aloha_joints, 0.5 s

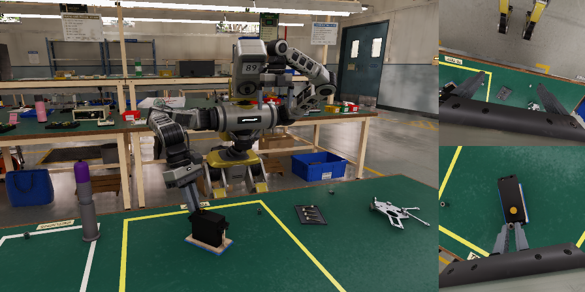R joints 107 45 -112 53 -63 73 -36, 609 -363 847, 26 22 -94, 65 -76 0, 13. L joints 124 11 -73 81 -58 116 -97, 342 8 1077, 0 0 -100, 0 100 0, 110. Torso joints 228. Base. Camera 1330 -492 1234, -92 26 -28, 28 96 -1
[2.161, 0.189, -1.267, 1.410, -1.005, 2.017, -1.697, 1.00, 1.870, 0.785, -1.956, 0.930, -1.099, 1.274, -0.634, 0.12, 0.228, 0.000, 0.000, 0.000]

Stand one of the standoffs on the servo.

[2.161, 0.189, -1.267, 1.410, -1.005, 2.017, -1.697, 1.00, 1.862, 0.784, -1.954, 0.926, -1.100, 1.269, -0.638, 0.09, 0.228, 0.000, 0.000, 0.000]
